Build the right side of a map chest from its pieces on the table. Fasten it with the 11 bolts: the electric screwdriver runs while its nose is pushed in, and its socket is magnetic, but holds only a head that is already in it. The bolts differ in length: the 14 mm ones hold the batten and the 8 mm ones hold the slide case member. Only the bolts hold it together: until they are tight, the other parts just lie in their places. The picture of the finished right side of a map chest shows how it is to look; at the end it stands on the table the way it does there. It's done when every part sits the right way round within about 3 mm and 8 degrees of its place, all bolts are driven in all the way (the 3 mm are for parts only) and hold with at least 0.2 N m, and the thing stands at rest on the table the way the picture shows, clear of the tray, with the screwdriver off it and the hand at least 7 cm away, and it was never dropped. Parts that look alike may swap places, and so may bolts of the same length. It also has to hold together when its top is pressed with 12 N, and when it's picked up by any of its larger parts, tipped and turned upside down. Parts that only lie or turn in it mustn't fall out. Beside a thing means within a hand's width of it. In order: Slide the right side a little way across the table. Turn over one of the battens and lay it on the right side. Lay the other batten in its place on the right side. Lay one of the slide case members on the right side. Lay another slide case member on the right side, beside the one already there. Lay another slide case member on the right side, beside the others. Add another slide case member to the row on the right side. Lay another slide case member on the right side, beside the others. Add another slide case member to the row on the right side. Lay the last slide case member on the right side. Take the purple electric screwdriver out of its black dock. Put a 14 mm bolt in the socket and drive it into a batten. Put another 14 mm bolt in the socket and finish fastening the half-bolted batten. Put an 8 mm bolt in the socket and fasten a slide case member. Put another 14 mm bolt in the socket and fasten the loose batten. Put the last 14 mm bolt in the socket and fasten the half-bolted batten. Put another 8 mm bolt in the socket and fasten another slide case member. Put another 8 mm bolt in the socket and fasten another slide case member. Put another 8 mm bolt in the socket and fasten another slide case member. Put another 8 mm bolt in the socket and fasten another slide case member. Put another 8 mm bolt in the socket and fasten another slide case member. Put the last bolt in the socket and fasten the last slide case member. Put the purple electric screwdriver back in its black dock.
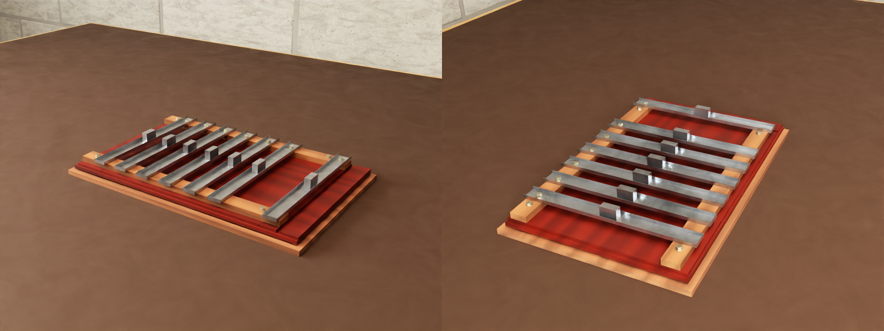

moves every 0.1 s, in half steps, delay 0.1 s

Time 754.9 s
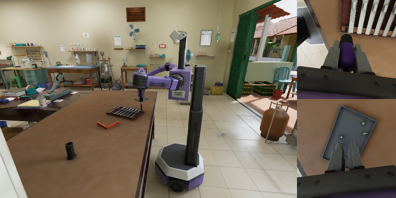C519 R477633671489594468405499530014e560550703 L481604569500600501415499553030e484548485

L500510500
hold
hold
hold
hold
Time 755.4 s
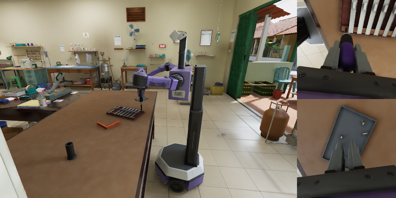C519 R477633671489594468405499530014e560550703 L481604569500600501415499553030e484548485

hold
hold
hold
hold
L498510499
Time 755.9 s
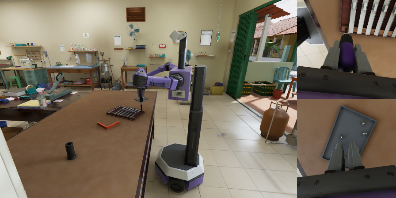C519 R477633671489594468405499530014e560550703 L481604569500600501415499553030e484548485

hold
hold
L500510500
hold
hold
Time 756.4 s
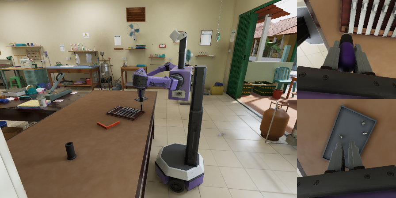C519 R477633671489594468405499530014e560550703 L481604569500600501415499553030e484548485

L499510502
hold
hold
L498510499
hold
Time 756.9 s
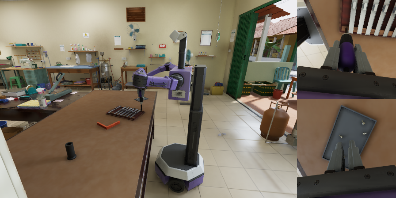C519 R477633671489594468405499530014e560550703 L481604569500600501415500553030e484548485

L500510500
hold
hold
hold
hold
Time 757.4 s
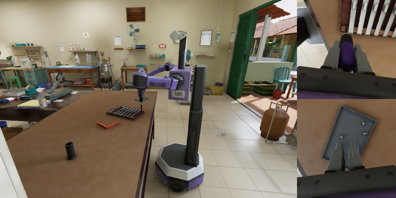C519 R477633671489594468405499530014e560550703 L481604569500600501415499553030e484548485

L500510500500502500500
hold
hold
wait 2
L500506500
L503498500
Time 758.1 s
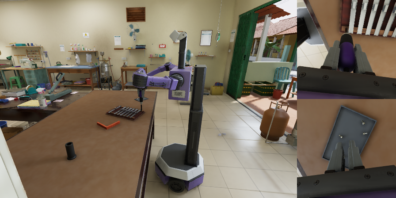C519 R477633671489594468405499530014e560550703 L481604569500600501415499553030e484548485

L503494500500498500500
L503494500500494500500
L500496500501490498500
L500496500
L500494500501496498500
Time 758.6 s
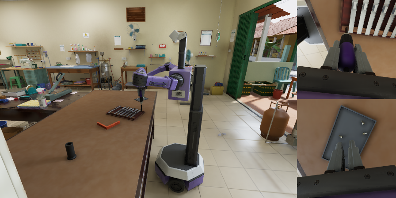C519 R477633671489594468405499530014e560550703 L482603569499600501413499550030e484547485

L502492501500502500500
L502490501500504500500
hold
hold
hold
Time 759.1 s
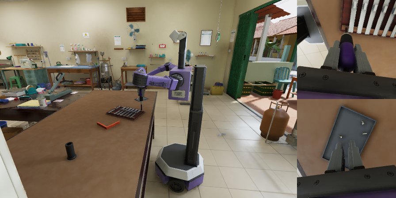C519 R477633671489594468405499530014e560550703 L482602569500600501414499551030e484546485

hold
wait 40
L500496500
R502500501501510498500 L500488500
R503500502505522496500 L500476500
R505500504509542494500 L500458500
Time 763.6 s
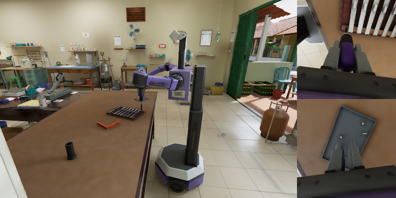C519 R477633671489594468405499531014e560550703 L482602569500600501414499551030e484546485

R508500503513562492500 L503446500e507480500
R511502506515580486500 L501446498
R512502507516590485500 L502456501
R515500506516594482500
R517502508514596481500 L499488502
